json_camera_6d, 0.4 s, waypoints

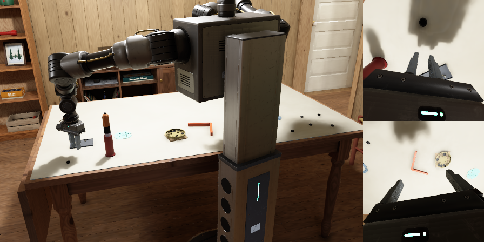R 94 -222 1613, 3 92 39, -87 21 -44, 110. L -494 116 1548, 3 92 39, -86 -18 48, 26. Base. Camera 1509, -3 -92 -39
{"right": {"position": [0.094, -0.222, 1.613], "rotation": [0.488, 0.331, -0.808, -0.872, 0.215, -0.439], "gripper": 0.110}, "left": {"position": [-0.494, 0.116, 1.548], "rotation": [-0.514, 0.353, -0.781, -0.857, -0.178, 0.484], "gripper": 0.026}, "base": [0.000, 0.000, 0.000]}

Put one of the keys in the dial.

{"right": {"position": [0.094, -0.222, 1.613], "rotation": [0.488, 0.331, -0.808, -0.873, 0.214, -0.439], "gripper": 0.110}, "left": {"position": [-0.504, 0.144, 1.516], "rotation": [-0.106, 0.266, -0.958, -0.993, 0.030, 0.118], "gripper": 0.026}, "base": [0.000, 0.000, 0.000]}
